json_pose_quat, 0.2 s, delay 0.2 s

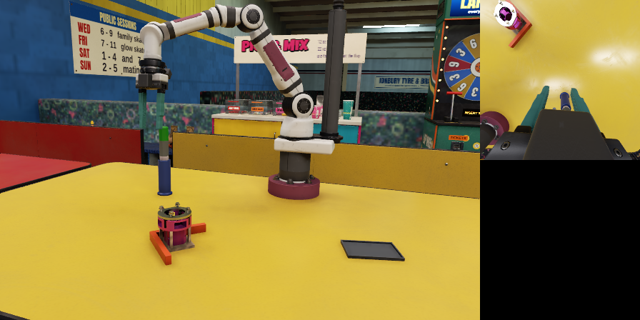R 288 -358 234, 11 1 -99, -6 -100 -2, 44. Camera 1145 196 340, -93 -31 -20, -32 95 2
{"arm": {"position": [0.288, -0.358, 0.234], "rotation": [0.006, -0.998, 0.031, -0.055], "gripper": 0.044}}

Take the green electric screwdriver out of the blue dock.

{"arm": {"position": [0.203, -0.381, 0.247], "rotation": [-0.004, -0.997, 0.046, -0.067]}}
